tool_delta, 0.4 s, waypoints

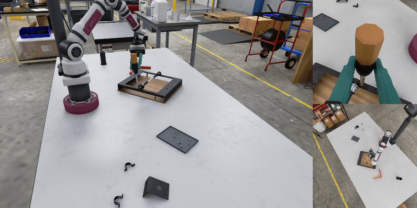R -107 408 1047, -6 54 -84, -99 9 13, 30. Camera 575, 1 52 86, 100 -1 0

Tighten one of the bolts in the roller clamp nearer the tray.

R496500502500500500470
